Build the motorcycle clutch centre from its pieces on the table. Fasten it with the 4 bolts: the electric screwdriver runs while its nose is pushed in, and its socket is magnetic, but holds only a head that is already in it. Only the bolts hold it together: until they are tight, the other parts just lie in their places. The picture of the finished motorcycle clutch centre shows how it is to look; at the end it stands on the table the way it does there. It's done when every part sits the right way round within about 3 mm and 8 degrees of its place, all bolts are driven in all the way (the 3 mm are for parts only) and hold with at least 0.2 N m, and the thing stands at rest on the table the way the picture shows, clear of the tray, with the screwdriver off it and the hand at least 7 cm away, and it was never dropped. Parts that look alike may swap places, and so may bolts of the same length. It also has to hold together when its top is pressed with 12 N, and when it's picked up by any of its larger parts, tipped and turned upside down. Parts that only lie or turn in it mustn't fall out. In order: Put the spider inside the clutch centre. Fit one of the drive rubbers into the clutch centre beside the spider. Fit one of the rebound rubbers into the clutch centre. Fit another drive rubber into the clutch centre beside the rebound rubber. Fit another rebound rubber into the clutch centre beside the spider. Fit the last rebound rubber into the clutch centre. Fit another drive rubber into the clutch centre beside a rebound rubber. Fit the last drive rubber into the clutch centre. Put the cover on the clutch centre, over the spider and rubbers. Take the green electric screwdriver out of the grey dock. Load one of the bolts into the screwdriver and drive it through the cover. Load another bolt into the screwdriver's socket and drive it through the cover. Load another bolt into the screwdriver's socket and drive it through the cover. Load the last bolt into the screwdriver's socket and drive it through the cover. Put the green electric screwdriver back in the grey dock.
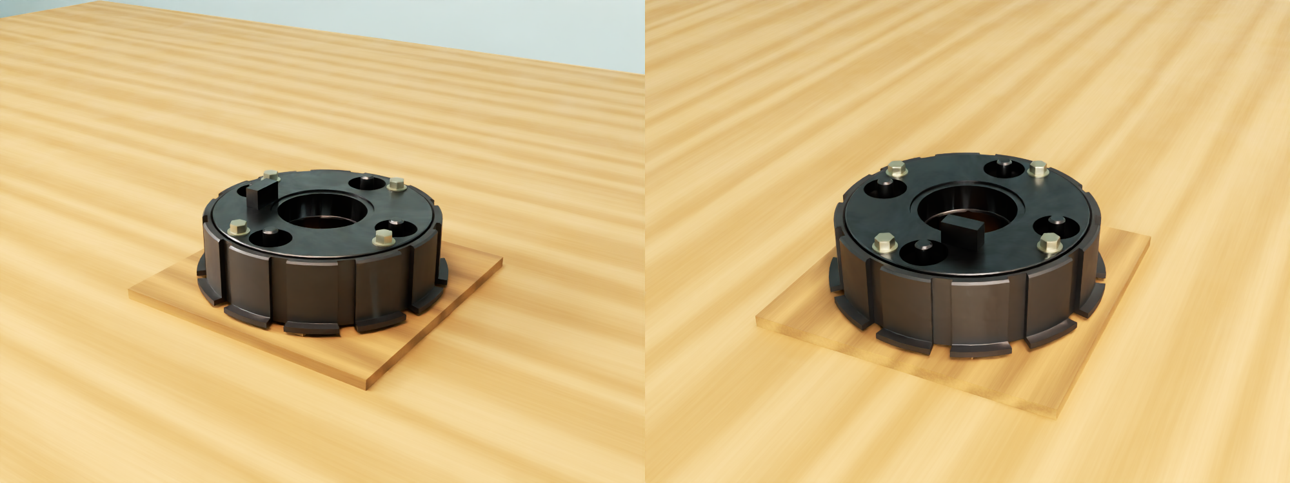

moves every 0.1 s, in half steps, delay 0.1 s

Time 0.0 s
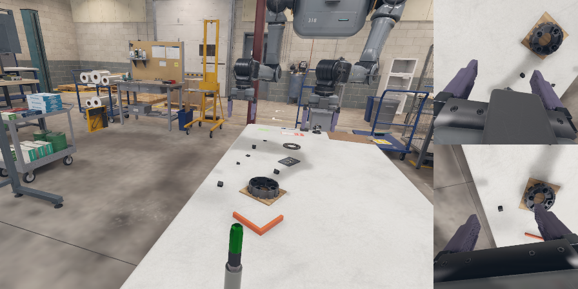C519 R530558513499600501595501469094e576512590 L600558470501600500405501530094e667506530

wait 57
B502500497
B506501491
B511501482
B516502474
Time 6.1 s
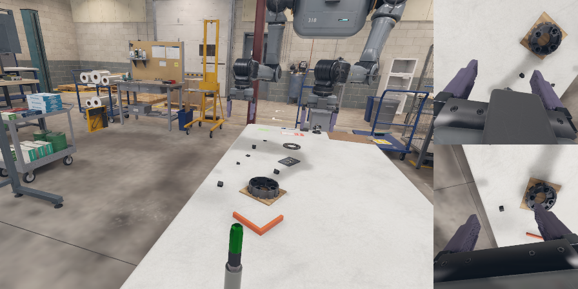C519 R528558513499600501594501466094e576512589 L596558469501600500405501532094e665506527

B521502465
B526503458
B530503451
B534503444
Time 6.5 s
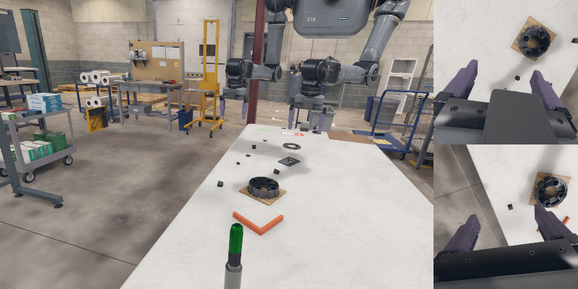C519 R518558516500600501589501455094e575512586 L580558464501600500410501544094e656506513

B538503438
B541503433
B543503429
B546503425
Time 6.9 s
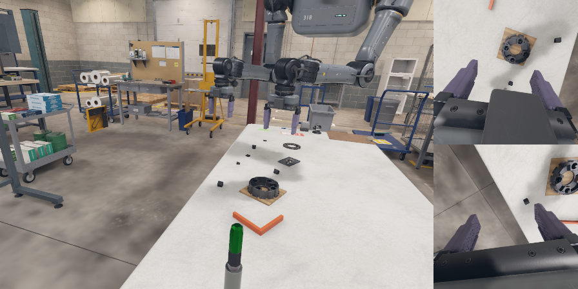C519 R503558524500600501578501438094e573512581 L553558460501600500421501561094e637506493

B548502422
B549502419
B549503418
B550503418
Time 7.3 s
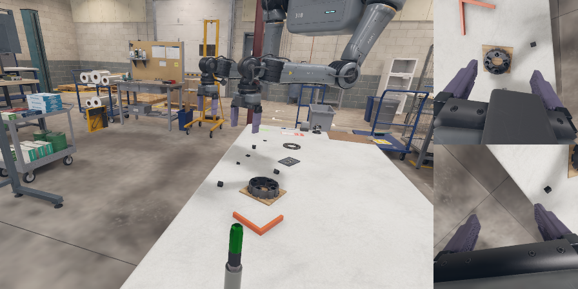C519 R487558538500600501561501420094e569512576 L520558463501600500438501579094e610506475

B549503420
B548503421
B547503424
B545503427
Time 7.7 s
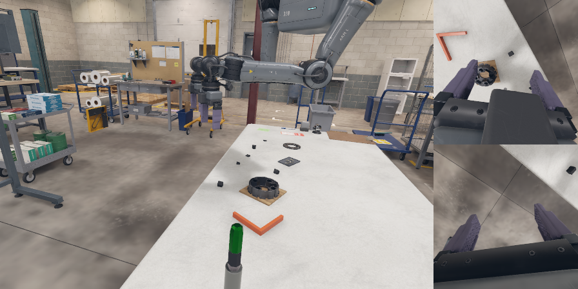C519 R476558552500600501542501409094e565512572 L493558472501600499456501590094e587506466

B542503431
B538503436
B535503442
B531503449
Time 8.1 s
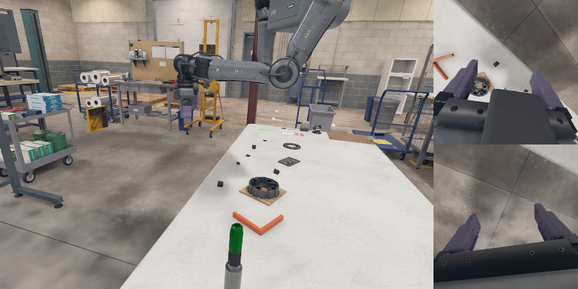C519 R469558569500600501521501402094e559512569 L467558488501600499478501597094e553506460

B527502456
B523502463
B518502470
B513502478
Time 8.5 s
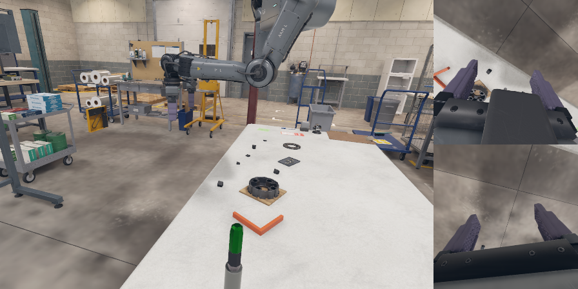C519 R466558579500600501509501400094e556512568 L455558498501600499489501599094e537506461

B508501487
hold
hold
hold
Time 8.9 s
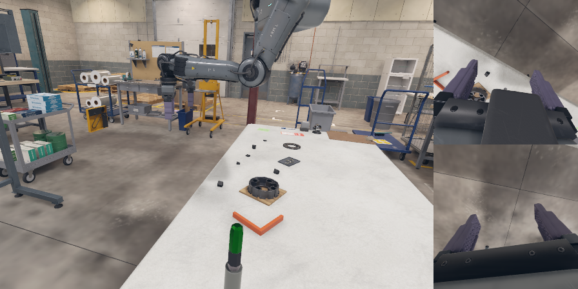C519 R466558581501600501507501400094e555512568 L452558501501600499492501600094e533506461

hold
hold
hold
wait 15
R496496499500500502500 L499500494
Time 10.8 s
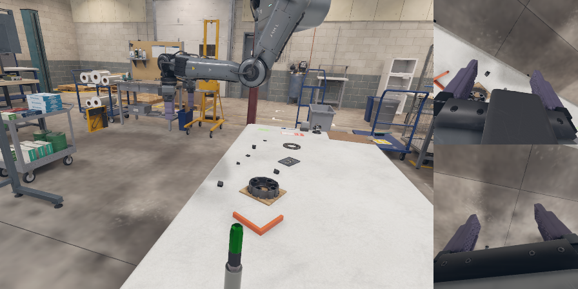C519 R466558581501600501507501400094e555512568 L453558500501600499492501600094e534506461

R490492498501498506500 L497498485498498500460
R477482492502496511500 L495500468497494497460
R467470490501494515500 L491504451497490497460
R454458487501492523500 L488506431495486497500
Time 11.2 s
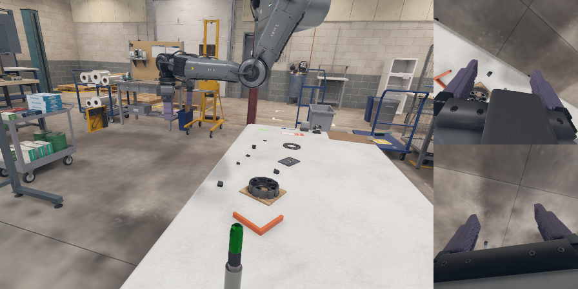C519 R463555580495600501509502400094e555512568 L452558495502600498489502599093e533506460

R445448483501490529500 L485508416493484496460
R439442481503490532500 L483510409491482496460
R434442482505490532500 L484512404491482496460
R434442482504490534500 L486508402491482496460
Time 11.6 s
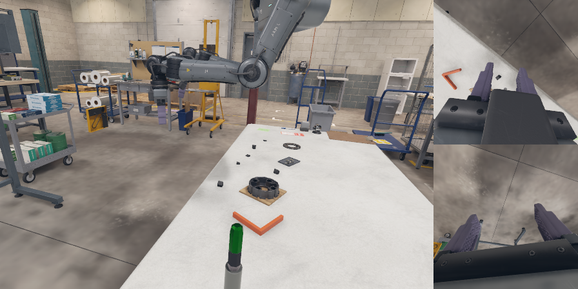C519 R449542576471596502516507402094e552512567 L448560474506600492475509596028e531506452

R435438480504490534500 L491506401491480496472
R435436480506490534500 L493504400493480496500
R434434484506490534500 L495502400493480496500
R434438484507490532500 L495498400493480496500
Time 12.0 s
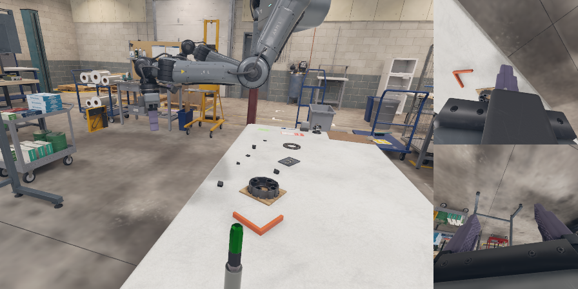C519 R434528572447585503520516403094e548512571 L446561452511599488461516591000e530506444

R435438480509490533500 L496494396493480496500
R435438480509490533500 L499490399493480496500
R439440481507492532500 L503488402492480498500
R446446483506494528500 L502484404494480499500
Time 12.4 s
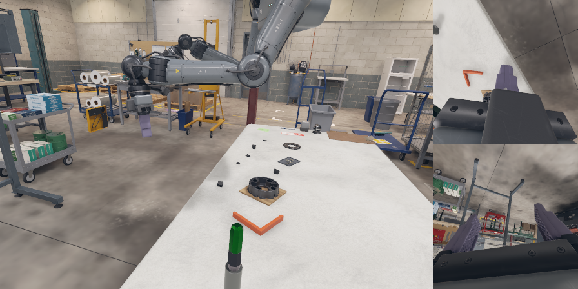C519 R422516568430571504522526406094e544511580 L446560433515598485450521584000e528505438

R456456487507494522500 L504484404494480499500
R469468491506496518500 L506482405494480499500
R483478494504498511500 L511482404494478499500
R492490498501498504500 L513480402494478499500
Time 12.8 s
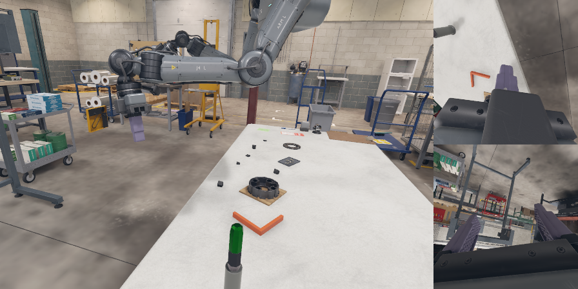C519 R413507566419559504520534408094e537509590 L447555409519597483436525572000e527502428

L513476402494480499500
L514474405496478501500
L518474406496478501500
L522472407496478499500
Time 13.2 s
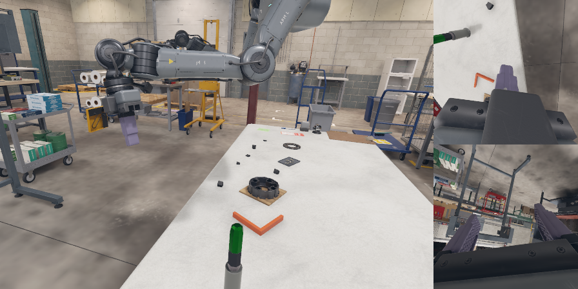C519 R413507566419559504521534408094e537509589 L450551391521596484426527561000e526500422

L525468405496478501500
L524466407495478503500
L526466409496478501500
L528462410498476501500
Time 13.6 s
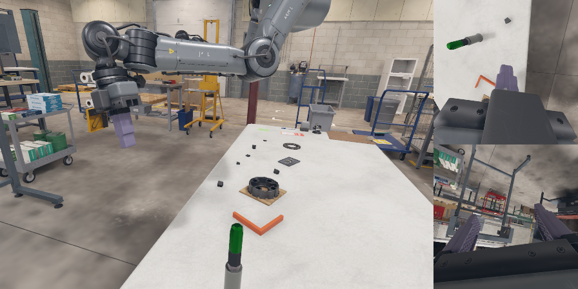C519 R413507566419559504521534408094e537509589 L456543368523596485415528545000e526496411

L530460410497476503500
L533458413497476503500
L536458418497478503500
L538458419499478504500
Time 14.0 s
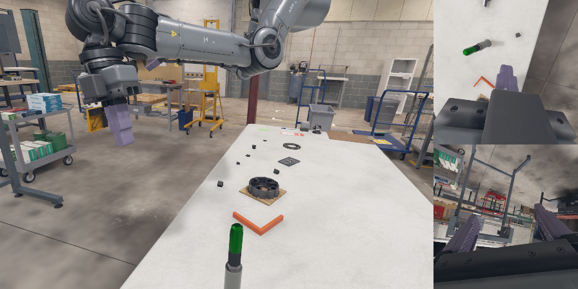C519 R413507566419559504521534408094e537509589 L462535351523596487409526531000e526492405

L537458421499476506500
L537452422499476506500
L540450425499476506500
L544448426500476508500
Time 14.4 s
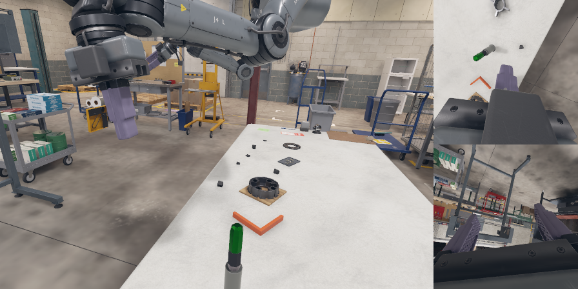C519 R413507566419559504521534408094e537509589 L470525333521597491403522514000e527486397

L546448427500474508500
L547448431500474508500
L547446433500476510500
L551444434502476511500
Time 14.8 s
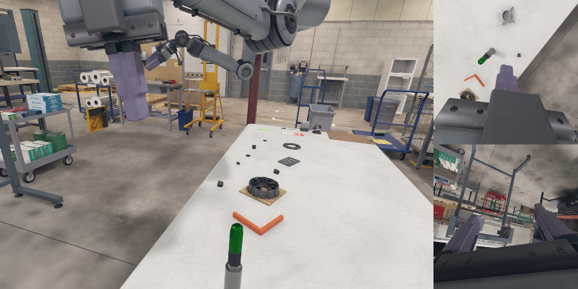C519 R413507566419559504521534408094e537509589 L480513318516599495401515495000e528479388

L555444435502474511500
L554446437502474511500
R500500500 L553448443501476513500
L547458451501480513500
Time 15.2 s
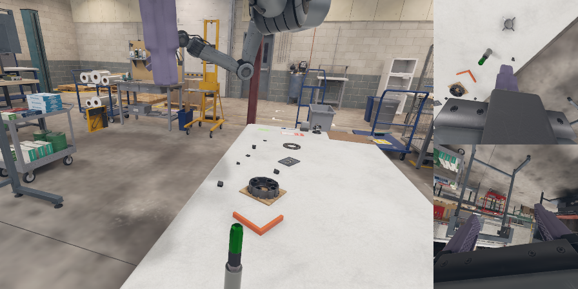C519 R413507566419559504521534408094e537509589 L493500302506600499404506474000e532468379

L538474462502484509500
L526492475501488506500
L518506486501492504500
L510514494
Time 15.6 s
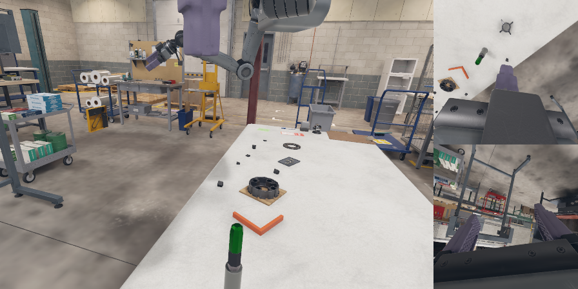C519 R413507566419559504521534408094e537509589 L500497296500600501406501465000e534464376

L503516497
L498514500
L498508501
hold
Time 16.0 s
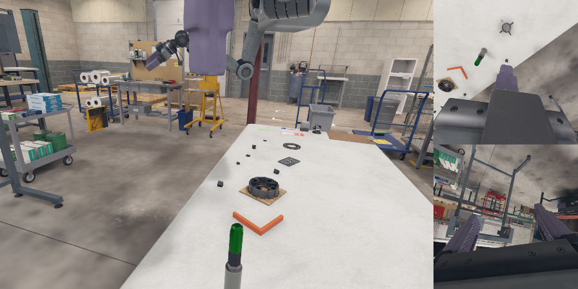C519 R413507566419559504521534408094e537509589 L500500296500600501407501465000e534465376

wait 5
R500502500 L500502500
R500506500 L500508500
R500514500e501514502 L500514500e500518500
R500522500e500526502 L500520500
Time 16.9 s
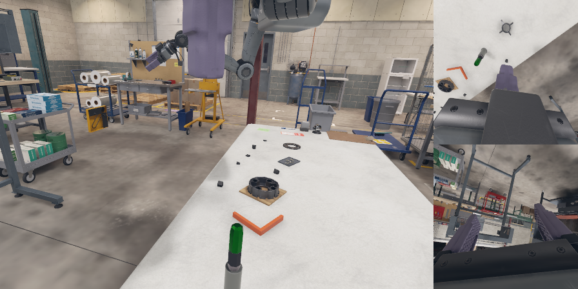C519 R413508566419559504521534408094e537509589 L500500296500600501407501465000e534465376

R500528500e500532500 L502528500e500532500
R500530500e500534500 L500532498e500532500
R500540500e500542500 L500540500e500540500
R500546500e500548500 L500546500e500546500
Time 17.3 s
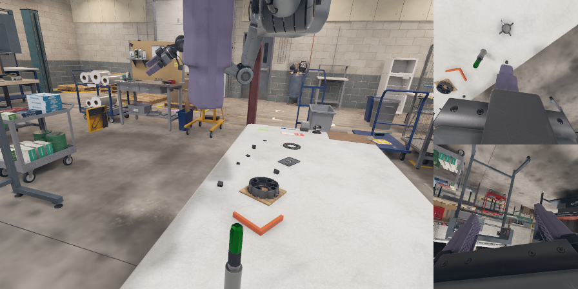C519 R413515566419559504521534408094e537517589 L500508295500600501406501465000e534474376

R500550500e500554500 L500550500e500552500
R500556500e500558500 L500554500e500556500
R500562500e500566502 L500562500e500564498
R500564500e498576501 L500566500e499570496
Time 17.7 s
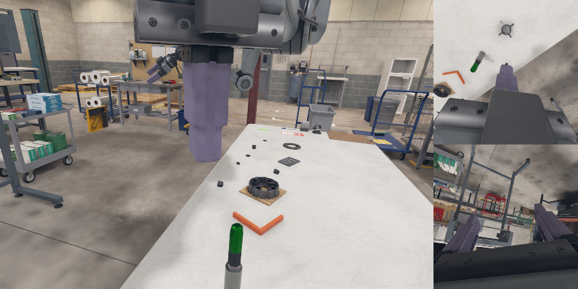C519 R413525566419559504521534408094e537525589 L500517295501600501406501465000e534482377

R502568500e495586503 L500568500e499578496
R502572499500500502500e492598506 L500570500e497586493
R500574500e488610507 L500574498e496592489
R500574500e482622508 L499576498e495598486
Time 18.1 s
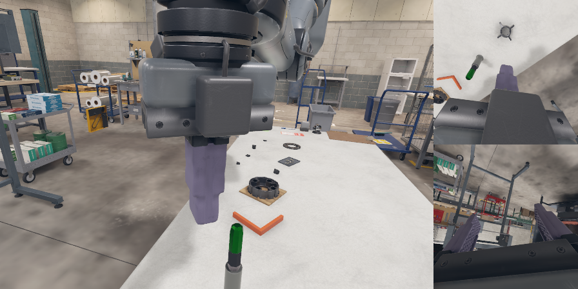C519 R413542566419559504520534408094e540538588 L500535296500600499407500465000e535498378

R500576500e479636511 L497576497e492608484
R502578500e474650514 L499576496e491616479
R502578500e472662516 L499574496e489622477
R502578500e467676517 L497574493e488630472
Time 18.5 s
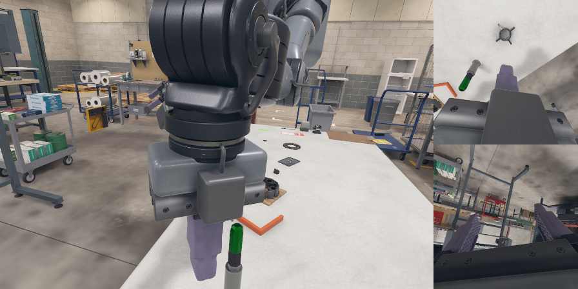C519 R412559566419559504520534408094e542549587 L500552296499600498407499465000e535511380

R502574500e464686520 L497574493e487638470
R502572500e462698522 L497572493e485644468
R504570501e460706523 L497570493e482650465
R502566500e457714525 L496566491e482654463
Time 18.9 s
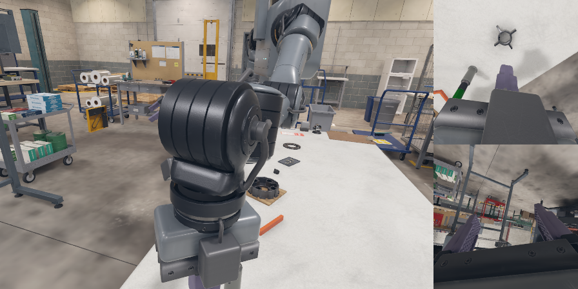C519 R412575566419559504520535408094e543559586 L500568297499600497407498465000e536524381

R502562500e455720526 L496562491e481658460
R502558500e452724528 L496556491e479658458
R504554501e452726528 L496552489e477658458
R504548501e452726528 L496546489e478656456
